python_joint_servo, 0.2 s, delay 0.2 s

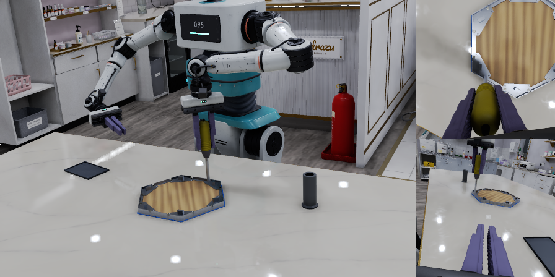R joints 19 70 -61 80 -13 66 -130, 361 -261 91, 17 96 -23, 98 -17 0, 8. L joints 76 56 -88 121 79 -86 -58, 378 226 141, 0 0 -100, 84 -54 0, 34. Torso joints 405. Base. Camera 1464 1359 721, -66 -68 -34, -70 71 -7
right.servo_j([0.324, 1.222, -1.060, 1.394, -0.229, 1.156, -2.277])
right.gripper.move(0.008)
left.servo_j([1.333, 0.983, -1.535, 2.108, 1.375, -1.501, -1.012])
left.gripper.move(0.034)
torso.move(0.405)
base.move(0.000, 0.000, 0.000)

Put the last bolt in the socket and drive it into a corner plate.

right.servo_j([0.324, 1.232, -1.058, 1.409, -0.227, 1.152, -2.272])
right.gripper.move(0.009)
left.servo_j([1.391, 0.990, -1.586, 2.119, 1.394, -1.476, -1.893])
left.gripper.move(0.024)
torso.move(0.400)
